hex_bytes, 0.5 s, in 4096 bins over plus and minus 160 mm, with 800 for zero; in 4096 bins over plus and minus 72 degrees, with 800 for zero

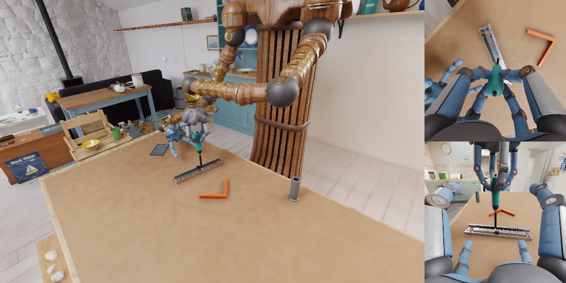R -203 578 1074, 64 0 -77, -54 71 -45, 192, tips 0 -106 179, 106 0 179, 0 106 179, -106 0 179. L -112 512 964, 1 100 7, 82 3 -57, 28, tips 0 25 178, 23 0 179, -1 -23 178, -26 1 177. Base. Camera 737, -4 49 87, 100 7 0

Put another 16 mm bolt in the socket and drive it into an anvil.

80C8108E880080080025E8008A68037598007FB8007617FA897800804800800800800800800EE580080080080080E7F4800800800800800800800800800
